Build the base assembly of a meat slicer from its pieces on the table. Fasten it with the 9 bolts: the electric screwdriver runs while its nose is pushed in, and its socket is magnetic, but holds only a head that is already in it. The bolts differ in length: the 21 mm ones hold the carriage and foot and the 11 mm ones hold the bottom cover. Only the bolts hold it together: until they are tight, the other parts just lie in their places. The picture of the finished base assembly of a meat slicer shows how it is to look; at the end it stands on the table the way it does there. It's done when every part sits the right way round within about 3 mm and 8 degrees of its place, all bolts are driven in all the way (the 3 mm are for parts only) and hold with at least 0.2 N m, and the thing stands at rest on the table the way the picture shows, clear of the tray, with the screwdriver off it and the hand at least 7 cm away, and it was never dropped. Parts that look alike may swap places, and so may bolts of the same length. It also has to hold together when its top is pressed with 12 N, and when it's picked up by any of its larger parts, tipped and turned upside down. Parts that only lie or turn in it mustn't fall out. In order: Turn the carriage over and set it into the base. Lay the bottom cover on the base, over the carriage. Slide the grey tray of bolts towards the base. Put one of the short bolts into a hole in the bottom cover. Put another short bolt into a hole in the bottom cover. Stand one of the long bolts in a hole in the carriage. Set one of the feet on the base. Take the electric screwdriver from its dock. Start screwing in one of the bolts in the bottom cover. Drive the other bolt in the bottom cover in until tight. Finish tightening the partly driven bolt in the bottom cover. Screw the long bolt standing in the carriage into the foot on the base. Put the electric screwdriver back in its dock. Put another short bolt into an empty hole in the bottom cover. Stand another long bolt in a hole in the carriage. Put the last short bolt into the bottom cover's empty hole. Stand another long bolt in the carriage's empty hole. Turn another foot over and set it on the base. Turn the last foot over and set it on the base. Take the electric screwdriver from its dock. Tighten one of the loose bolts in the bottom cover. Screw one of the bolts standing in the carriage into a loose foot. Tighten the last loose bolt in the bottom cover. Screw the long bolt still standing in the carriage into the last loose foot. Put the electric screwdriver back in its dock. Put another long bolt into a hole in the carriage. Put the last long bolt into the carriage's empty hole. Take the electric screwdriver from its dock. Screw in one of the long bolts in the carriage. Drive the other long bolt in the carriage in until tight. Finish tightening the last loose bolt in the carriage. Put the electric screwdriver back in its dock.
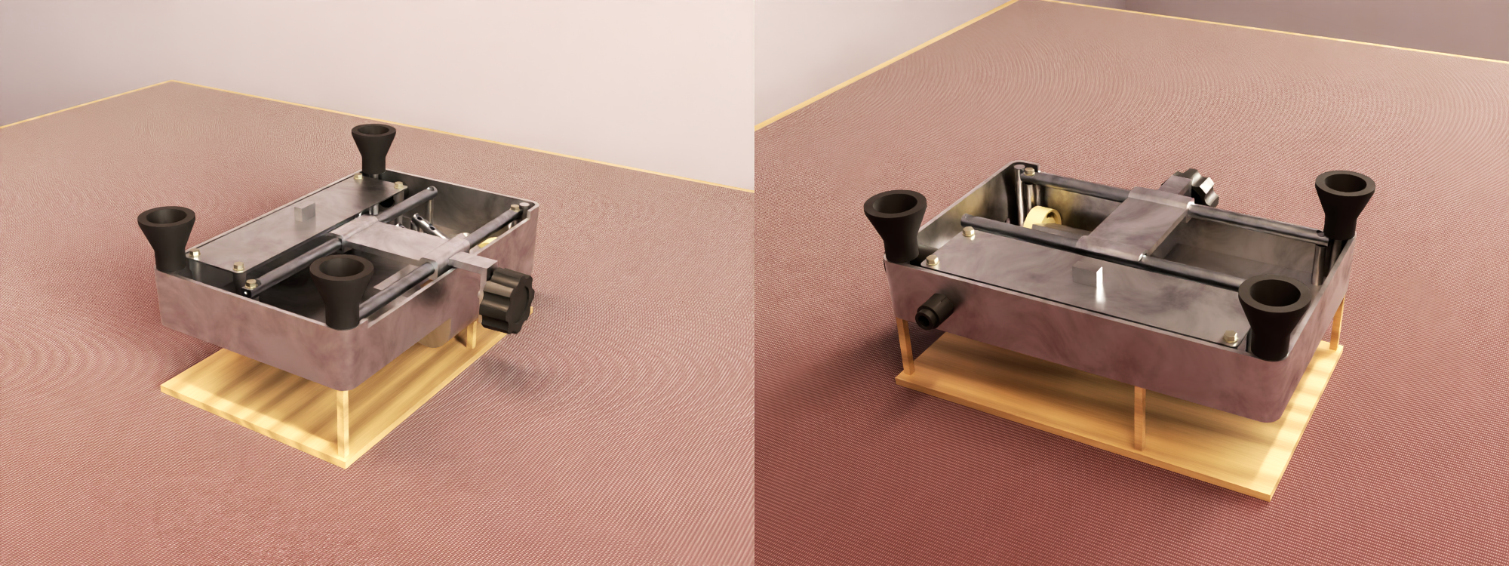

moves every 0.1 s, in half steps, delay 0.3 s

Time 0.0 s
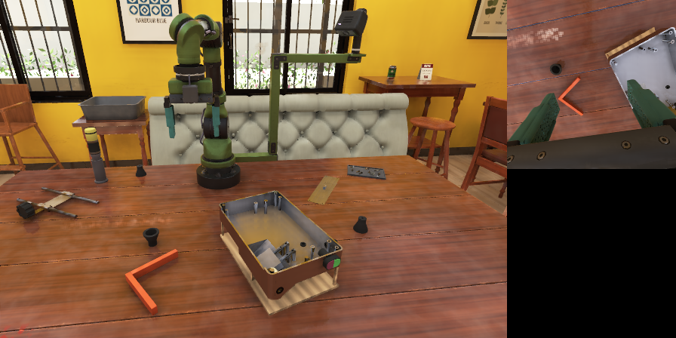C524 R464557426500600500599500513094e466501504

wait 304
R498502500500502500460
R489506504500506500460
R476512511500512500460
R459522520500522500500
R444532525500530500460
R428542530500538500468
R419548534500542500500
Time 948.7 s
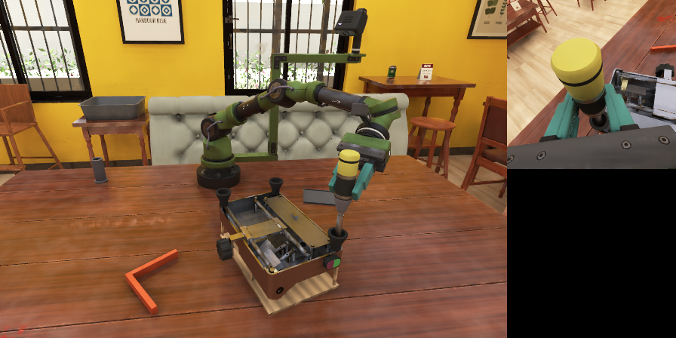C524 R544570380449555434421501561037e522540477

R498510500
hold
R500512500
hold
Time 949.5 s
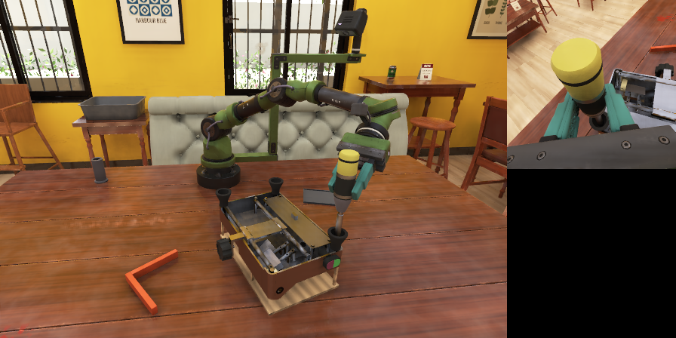C524 R544570380449555434421501561037e522539477

R498500502
R499504504
R499508504
R498508502
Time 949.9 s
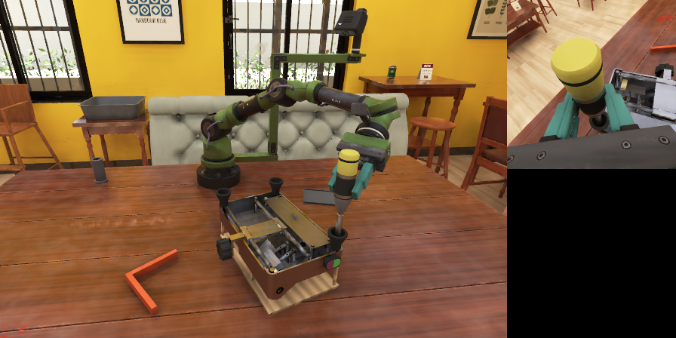C524 R544570380449555434421501561037e522539477

R498508500
R498508498
R499510496
hold
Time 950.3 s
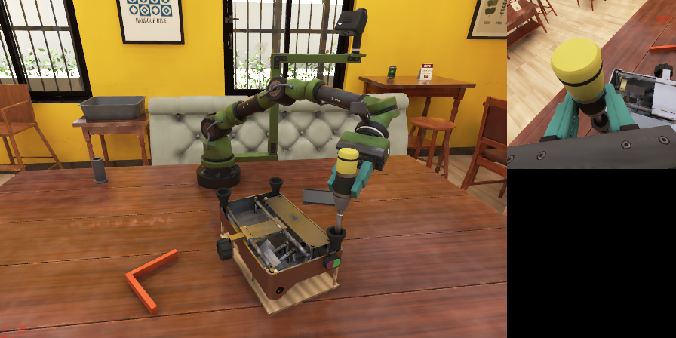C524 R544569381449555434421501561037e521539477

R502508498
R504508501
hold
R501510504
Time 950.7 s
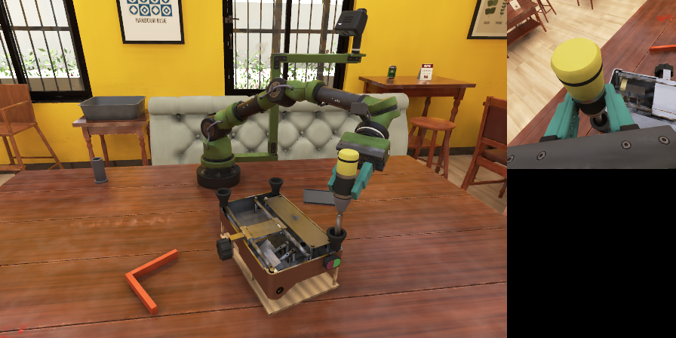C524 R544570380449555434421500561037e521539477

R501508504
R499510504
R497508505
R496510503
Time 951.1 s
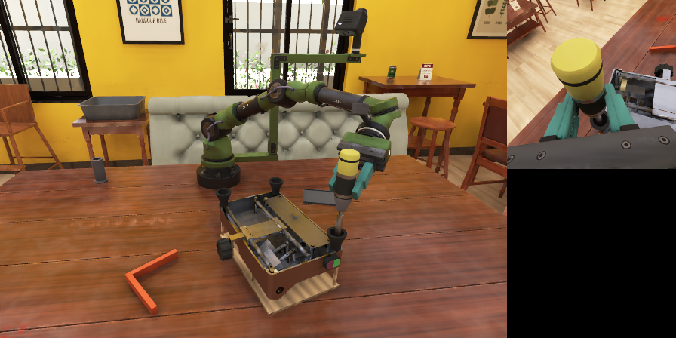C524 R544570380449555434421500561037e522540477

R498510500
R500512498
R502512498
R502510500
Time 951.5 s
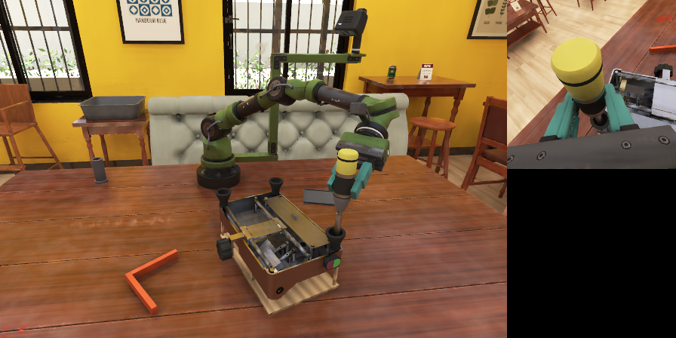C524 R544570381449555434421501561037e521538478

hold
hold
hold
hold
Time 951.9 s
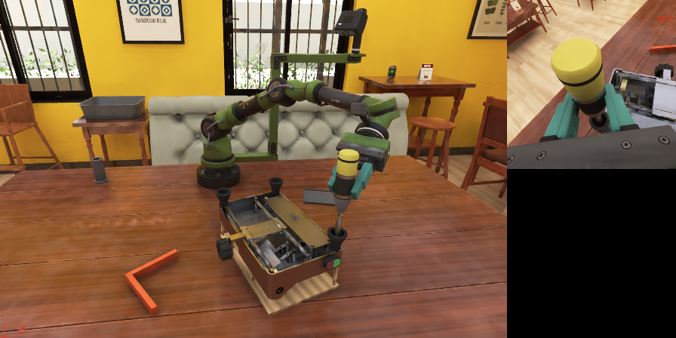C524 R544570380449555434421501561037e522539477

R500508500
R502502500
R502494500
R502490500
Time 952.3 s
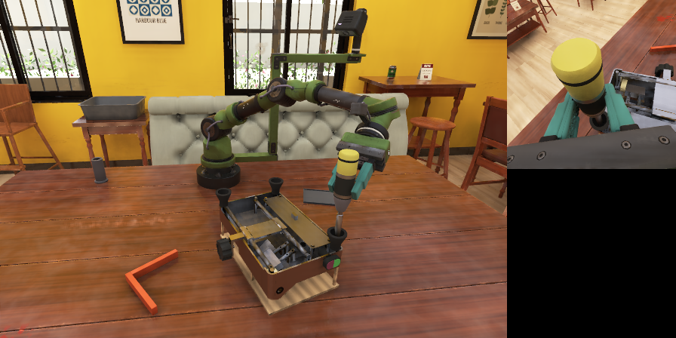C524 R544570380449555434421501561037e522539477

R500484498
R500486500
R500494500
R500500500
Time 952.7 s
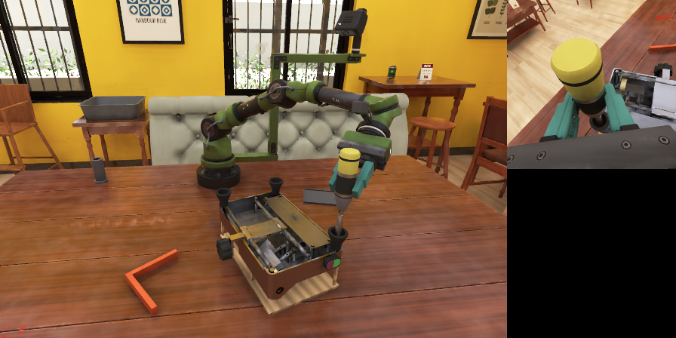C524 R544569380449556435421500561037e522540476

R502506500
R502506500
R502506500
R500506502
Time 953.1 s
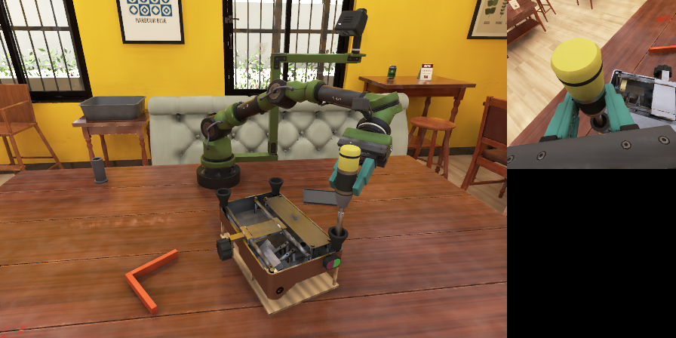C524 R544568380449556435421500562037e521540476

R498508502
R500506502
R500508500
hold
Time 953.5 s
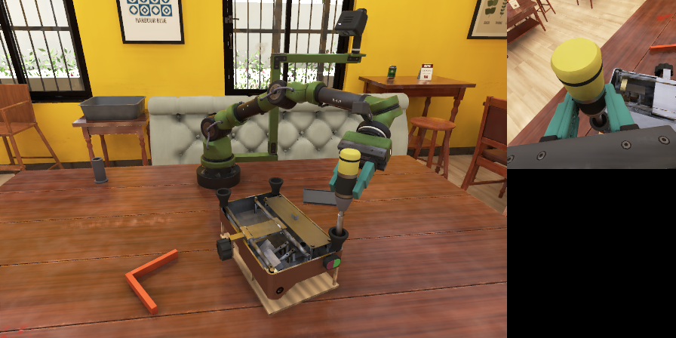C524 R544569380449556434421500561037e522540476

R500508500
R502508502
R500508502
hold
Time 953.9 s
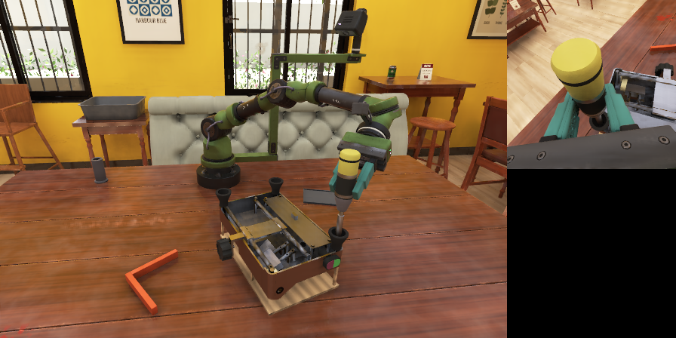C524 R544570380449555434421500561037e522540476

R498508502
hold
R498510500
hold
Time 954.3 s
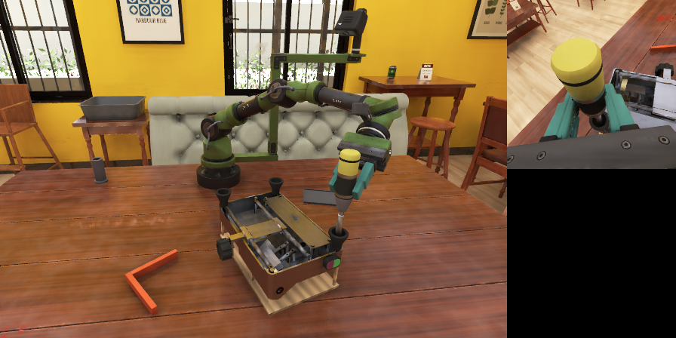C524 R545570380449555434421501561037e522540477

R500510498
hold
R502510500
R502512500
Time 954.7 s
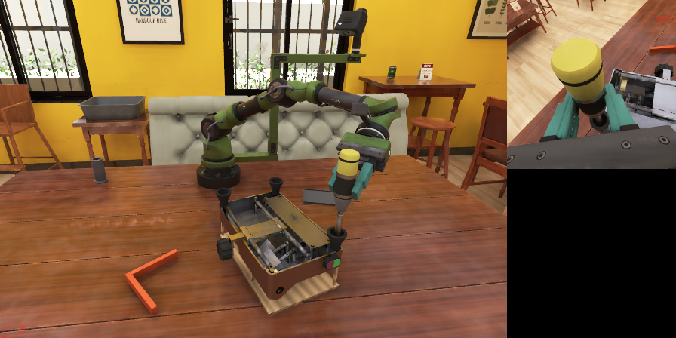C524 R544570380449555434421500561037e522540477

R500512500
R500510502
hold
hold
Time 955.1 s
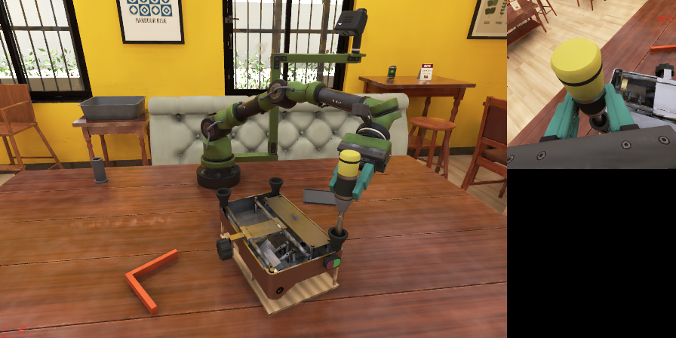C524 R544570380449555434421500561037e522540476

hold
hold
hold
hold
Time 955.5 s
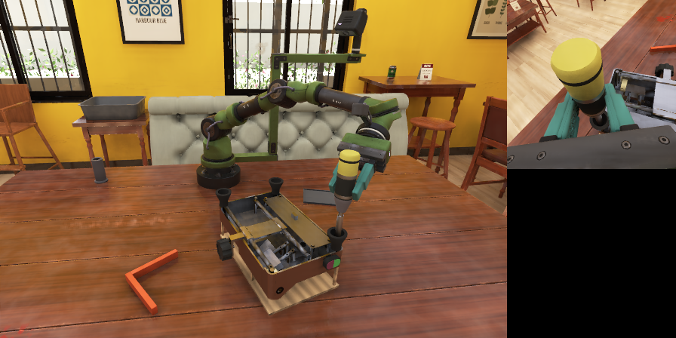C524 R544570380449555434421500561037e522540476

hold
R500506500
R500504500
R502506502
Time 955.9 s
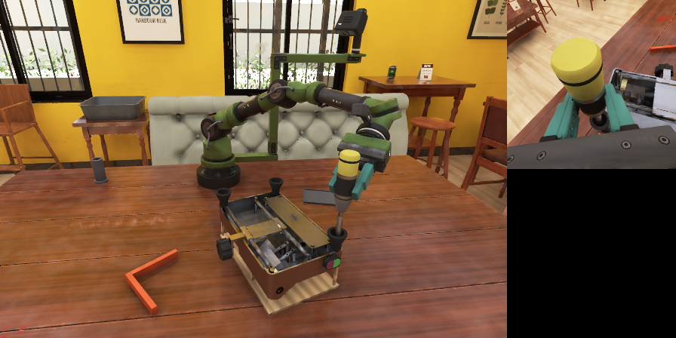C524 R544570380449555434421500561037e522540476

R502508502
R502508502
R500508502
R498508502
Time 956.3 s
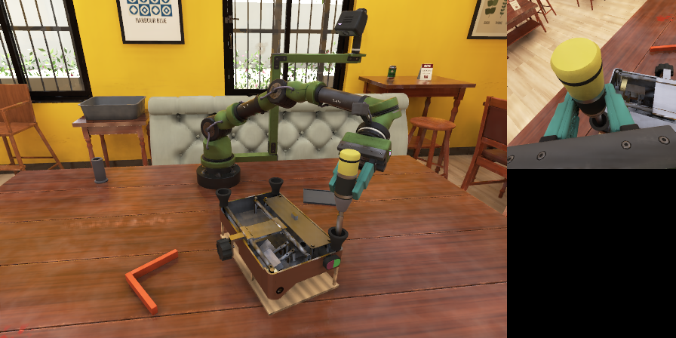C524 R544570380449555434421500561037e522540476

R498508502
R498510500
hold
R502508498
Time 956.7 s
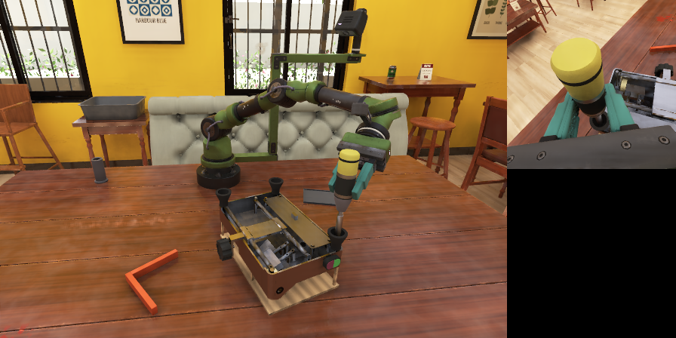C524 R544570380449555434421500561037e522540477

R504510497
hold
R502510502
R502510502
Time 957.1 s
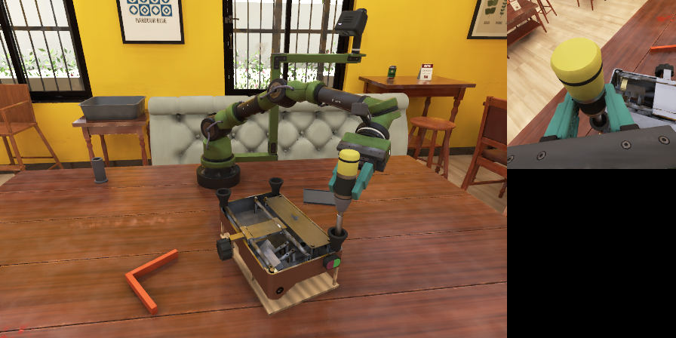C524 R544570380449555434421500561037e522540477

R503510504
R501512504
hold
hold
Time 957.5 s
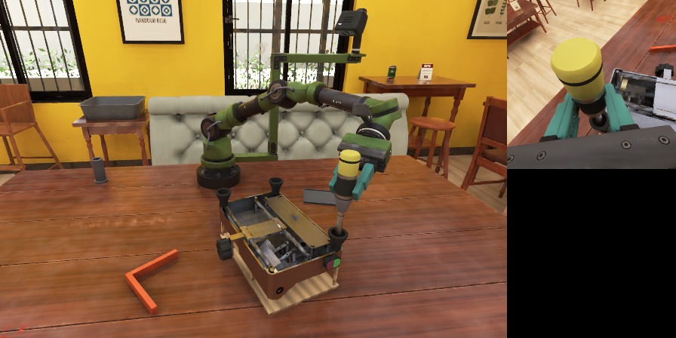C524 R544570380449555434421500561037e522540476

R500510500
hold
hold
R500510498
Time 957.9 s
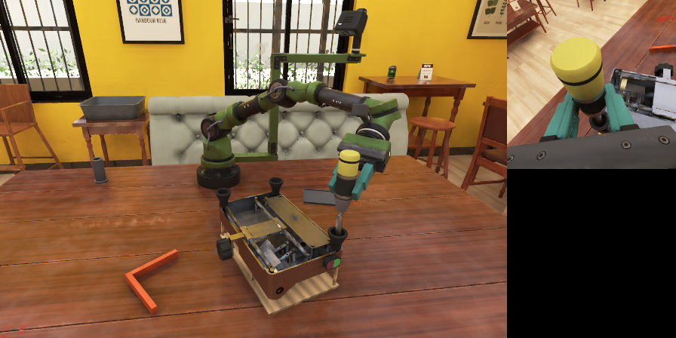C524 R544570381449555434421500561037e522540477

hold
hold
R500508502
R502506502
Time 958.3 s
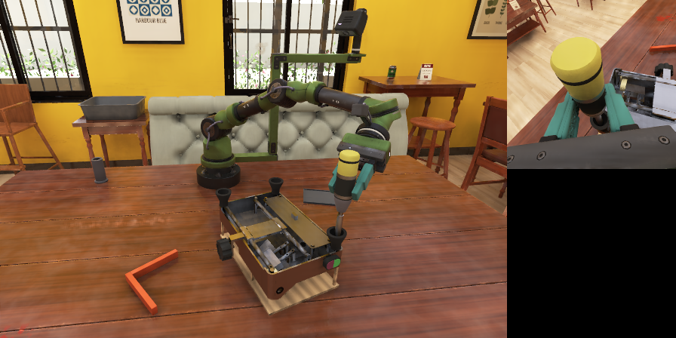C524 R544570380449555434421500561037e522540477

R502502502
R500506502
hold
R498508500
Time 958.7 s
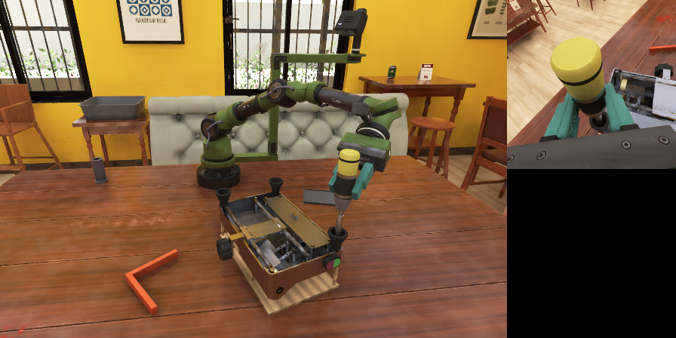C524 R544570380449555434421500561037e522540477

hold
R498508498
R499508496
R504508497
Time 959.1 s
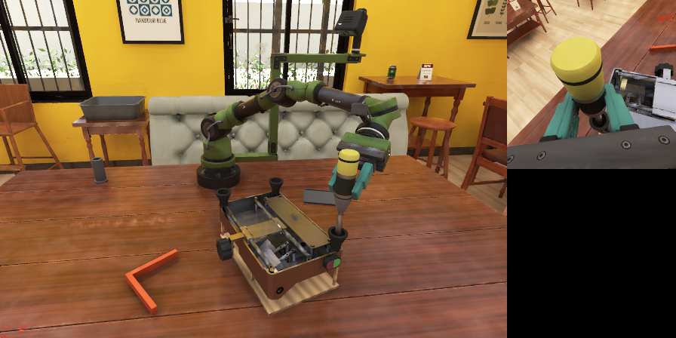C524 R544570381449555434421501561037e522539477

R504510499
R502510502
R503510504
R503512506
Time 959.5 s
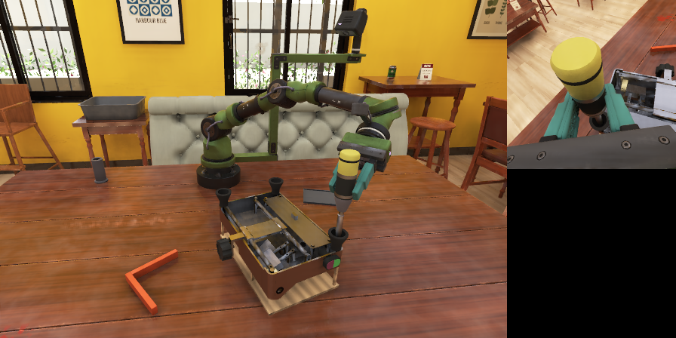C524 R544570380449555434421500561037e522540476

R501510506
R499510506
R496510503
hold
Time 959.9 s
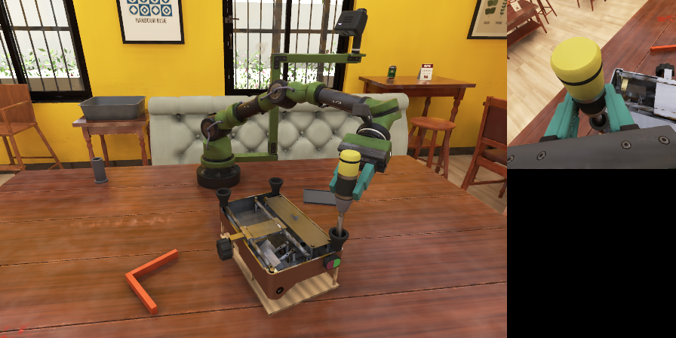C524 R545570380449554434421501561037e522540476

R500512500
R500512500
R502510500
hold
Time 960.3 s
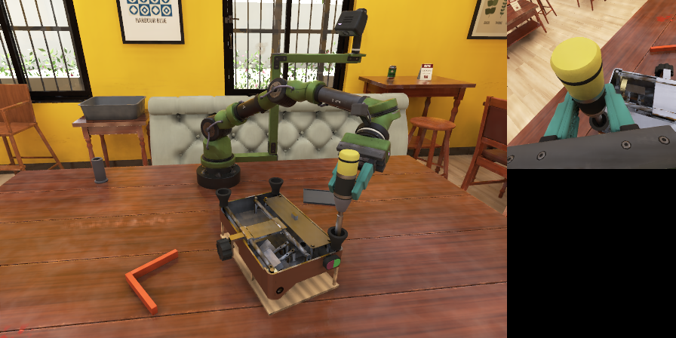C524 R544570381449555434421500561037e522539477

hold
hold
R502512502
hold
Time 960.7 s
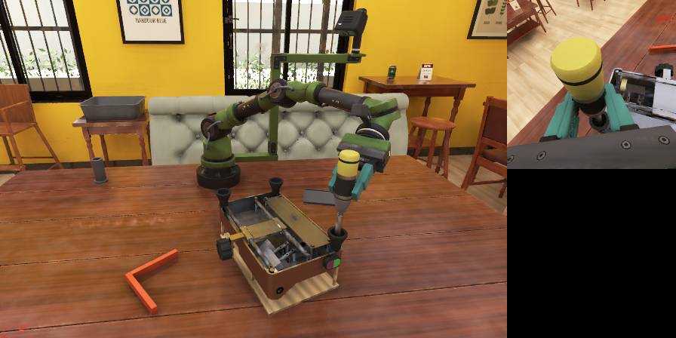C524 R544570380449555434421500561037e522540477

R502506502
R500496500
R500490498
R500486498
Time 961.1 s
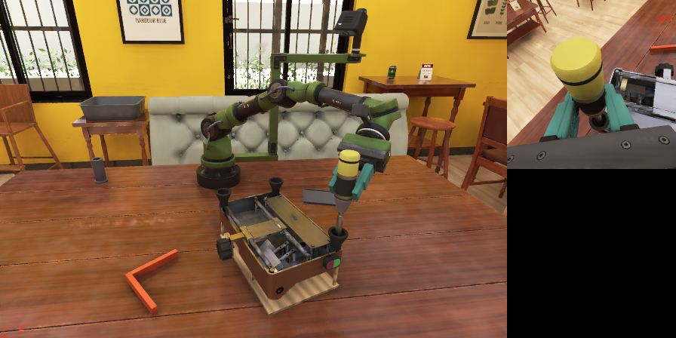C524 R544570380449555434421500561037e522540477

R500482500
R500488500
R500496500
R500504500
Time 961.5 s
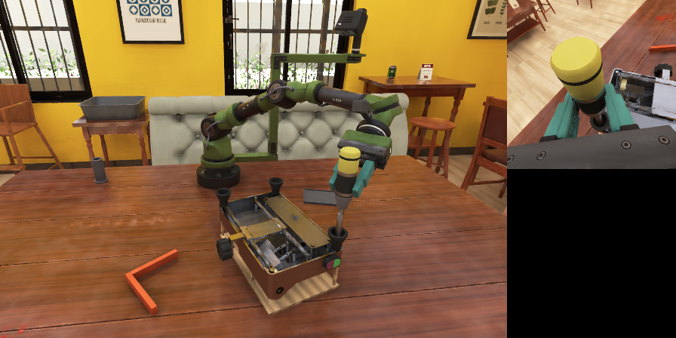C524 R544568380449556435421500561037e522540476

R500506502
R500506502
R500506502
R500506502
